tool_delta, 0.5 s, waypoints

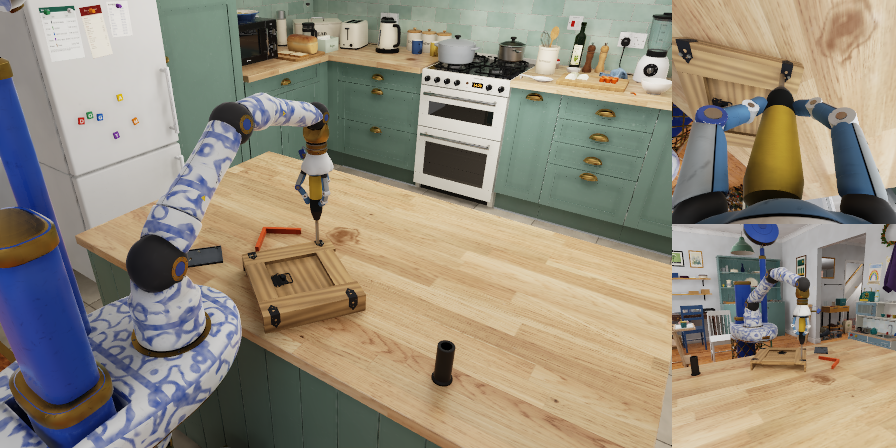R -54 657 1316, 1 100 -2, 100 -1 2, 29, tips 0 -30 146, 18 9 145, -17 8 145. Base. Camera 868, 0 49 87, 100 0 0

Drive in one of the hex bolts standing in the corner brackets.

R500500504501501500486t500534482i473477477m527475475 B500500500
